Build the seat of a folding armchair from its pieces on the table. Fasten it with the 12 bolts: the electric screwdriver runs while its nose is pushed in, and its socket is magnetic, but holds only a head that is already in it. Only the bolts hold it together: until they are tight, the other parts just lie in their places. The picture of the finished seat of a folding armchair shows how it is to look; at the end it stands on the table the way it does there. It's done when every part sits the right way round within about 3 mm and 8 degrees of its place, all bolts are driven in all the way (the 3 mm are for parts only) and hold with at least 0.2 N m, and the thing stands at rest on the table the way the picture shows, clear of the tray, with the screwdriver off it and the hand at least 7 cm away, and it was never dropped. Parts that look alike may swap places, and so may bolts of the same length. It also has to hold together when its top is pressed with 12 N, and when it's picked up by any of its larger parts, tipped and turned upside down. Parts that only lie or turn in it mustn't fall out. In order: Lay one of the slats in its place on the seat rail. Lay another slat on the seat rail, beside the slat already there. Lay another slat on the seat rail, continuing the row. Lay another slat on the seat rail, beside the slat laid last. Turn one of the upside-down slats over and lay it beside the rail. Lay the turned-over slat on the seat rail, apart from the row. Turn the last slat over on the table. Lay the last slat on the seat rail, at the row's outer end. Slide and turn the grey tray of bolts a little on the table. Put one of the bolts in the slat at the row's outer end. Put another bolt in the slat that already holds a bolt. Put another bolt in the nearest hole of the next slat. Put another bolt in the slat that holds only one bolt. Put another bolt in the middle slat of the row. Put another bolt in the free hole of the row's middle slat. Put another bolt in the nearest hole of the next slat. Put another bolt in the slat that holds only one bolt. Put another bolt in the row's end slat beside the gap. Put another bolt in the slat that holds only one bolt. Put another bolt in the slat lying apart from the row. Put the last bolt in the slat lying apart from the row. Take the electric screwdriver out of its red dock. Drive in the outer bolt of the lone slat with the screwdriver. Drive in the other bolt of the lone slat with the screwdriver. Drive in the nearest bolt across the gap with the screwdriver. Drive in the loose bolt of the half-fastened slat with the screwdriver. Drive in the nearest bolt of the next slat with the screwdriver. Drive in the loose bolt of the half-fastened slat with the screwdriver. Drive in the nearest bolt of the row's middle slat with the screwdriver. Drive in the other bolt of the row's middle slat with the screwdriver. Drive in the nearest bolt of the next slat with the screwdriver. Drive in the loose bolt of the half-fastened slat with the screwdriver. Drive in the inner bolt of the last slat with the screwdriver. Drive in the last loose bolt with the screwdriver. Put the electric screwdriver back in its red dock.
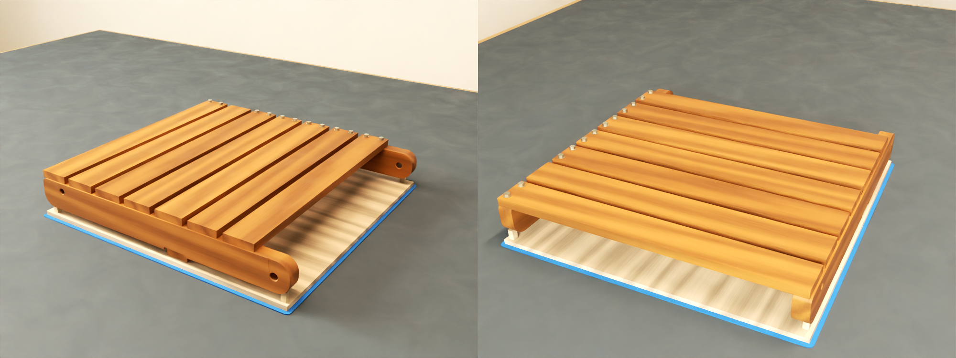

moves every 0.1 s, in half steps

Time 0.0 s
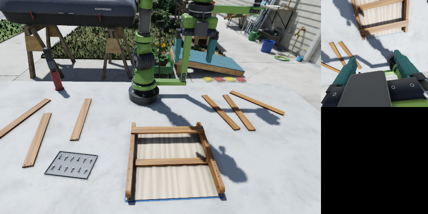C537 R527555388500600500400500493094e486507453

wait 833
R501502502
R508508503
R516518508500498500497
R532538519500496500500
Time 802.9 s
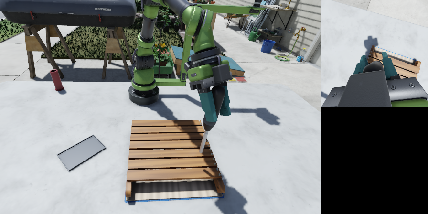C537 R535569336529584455415500447038e492512434

R399476529500514500500
R398478530501514502500
R398482532501516502500
R403486537502518499500
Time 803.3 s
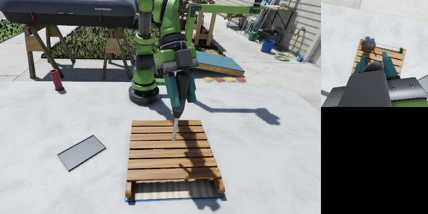C537 R514564342524584452410500456038e485508446

R403488538502520499500
R400486540501520502500
R400486542501520502500
R402486545500522500500
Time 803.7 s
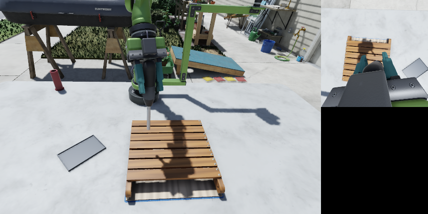C537 R493561351516584449405500469038e480506458

R405488548500522500500
R405490548500522500500
R406492550500524500500e486504549
R406490555502524499500
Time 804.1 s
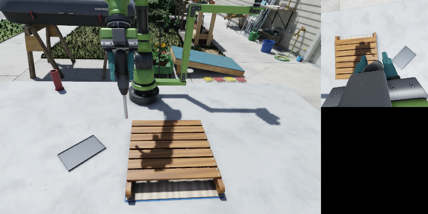C537 R472559361508584446401500486038e478507469

R408490556503524501500
R406492555501526502500
R407496557500526500500
R406498559500526500500
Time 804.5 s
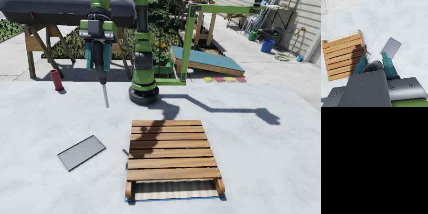C537 R452558373498584446400501504038e477509478

R406496561501526502500
R409494562500526500500
R414494564500526500500
R416498563500526500500
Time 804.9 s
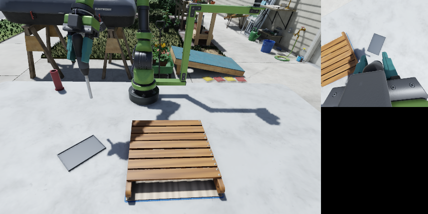C537 R433558387488584447403501523038e479510484

R417498565501526502500
R416498568500526500500
R415496570500526500500
R416498570500526500500
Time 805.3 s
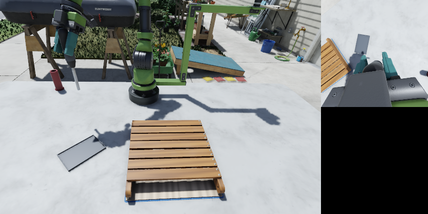C537 R415557401478584450409501541038e481511486

R416500570501526502500
R419502571501526502500
R420504573502526499500
R420504573500524500500
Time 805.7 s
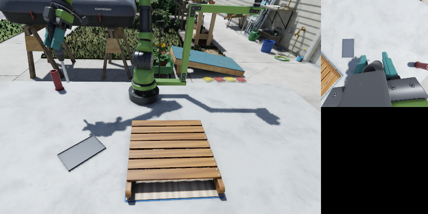C537 R397558416469584456419500558038e481510484

R421504574500522500500
R424504577500522500500
R427504578501522502500e478494473
R427504580501522502500e470496476
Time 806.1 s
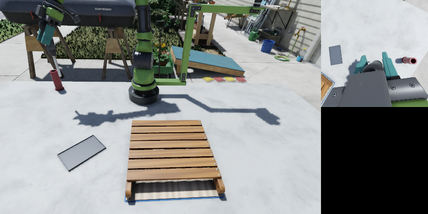C537 R381559433462584461429501571038e477509478

R428504582501520502500e461504499
R430506586500518500500
R432512587500516500500
R437516587500514500500
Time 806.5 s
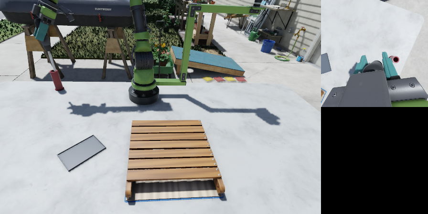C537 R366561451457584466439501579038e467511482

R443518580500510500500
R450520571
R463520552
R478522531
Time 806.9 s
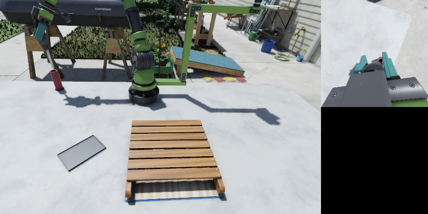C537 R355566466456584468443501582038e458517491

R490516513
hold
hold
hold
R500498500
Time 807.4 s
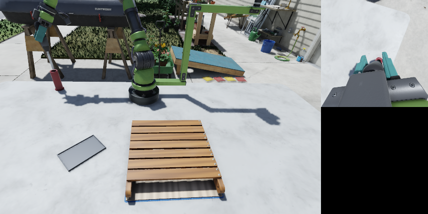C537 R354568468456584468443501582038e457518493

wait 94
R500500500
R499508498502500499500
R499520498
R499538498
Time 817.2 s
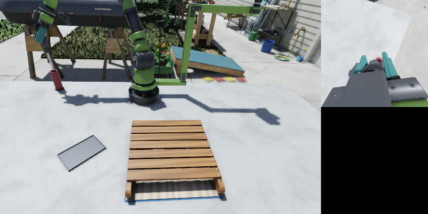C537 R353570467456584469442500582038e456518493

R501554502
R501564502
R499566503
R497560499
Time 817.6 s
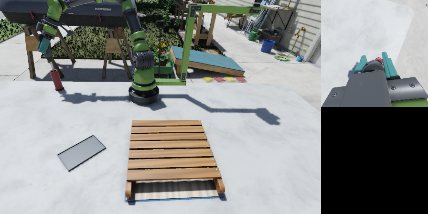C537 R353584468456584469443500582038e454521496

R497548499
R499534498
R502522499
R502516499
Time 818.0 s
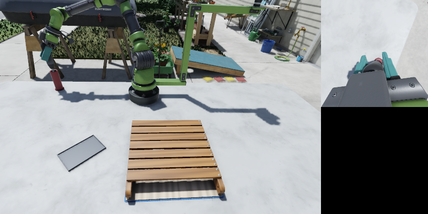C537 R353592467456584469443500582038e452523498

R500516500
R500518500
R501518502
R501516502
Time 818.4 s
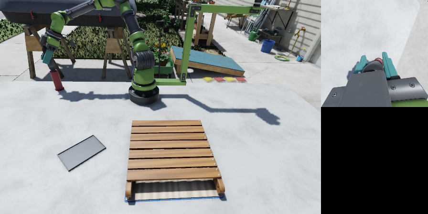C537 R353596467456584469443500582038e451524499

R500512500
R500506500
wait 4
R497502499501500502522
hold
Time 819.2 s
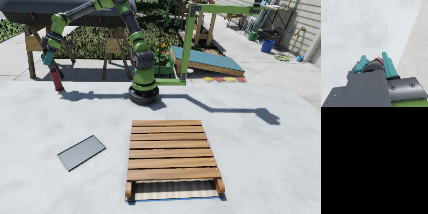C537 R353598467456585469443500582038e451524499

hold
hold
R500502500
hold
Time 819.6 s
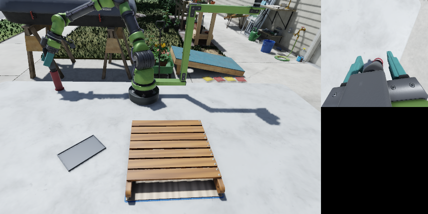C537 R353598467456584469443500582060e450524499

R500494500
R500486500
R502468499
R502446499
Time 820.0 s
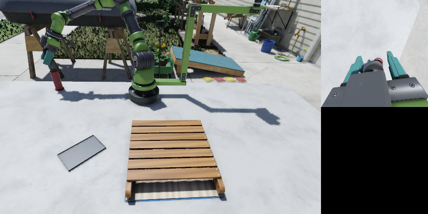C537 R353595467456584469443500582060e452523499

R500428500e517480478
R499418498
R499418498
R500424500
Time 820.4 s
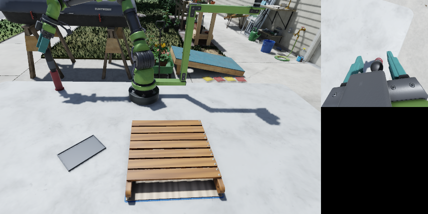C537 R353578467456584469443500582060e455519494

R500438500
R501458502
R500478500
R500490500
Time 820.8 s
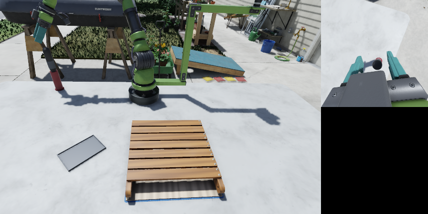C537 R353568467456584469443500582060e456518492

R499498498
hold
hold
hold
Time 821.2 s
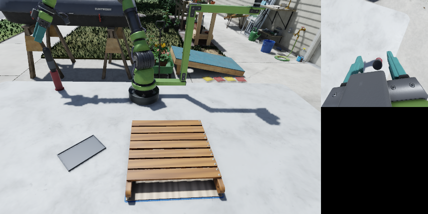C537 R353568467456584469443500582060e456518492

hold
hold
hold
hold
